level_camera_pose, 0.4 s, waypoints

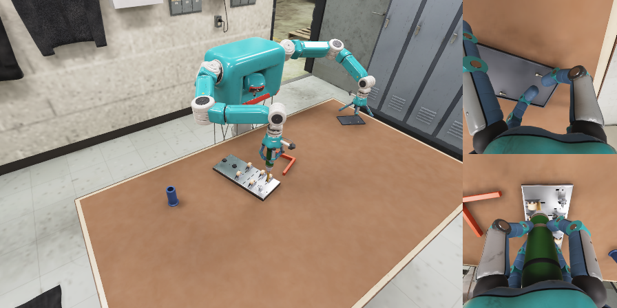R 164 727 835, -3 100 -2, -100 -3 -6, 28, tips 0 -21 121, 22 0 122, 0 20 123, -19 0 122. L 784 868 1416, 0 100 0, 35 0 94, 11, tips 0 12 111, 96 0 109, 0 -12 111, -95 0 110. Base. Camera 895, 0 65 76, 100 0 0
R541682459497600498400497494028t500500500i500500500m500500500r500500500 L696717604500600500535500594011t500500500i500500500m500500500r500500500 B500500500

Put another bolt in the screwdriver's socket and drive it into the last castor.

R541683459497600498400497494013t500531478i457495462m501459467r541495464 Lr499500500
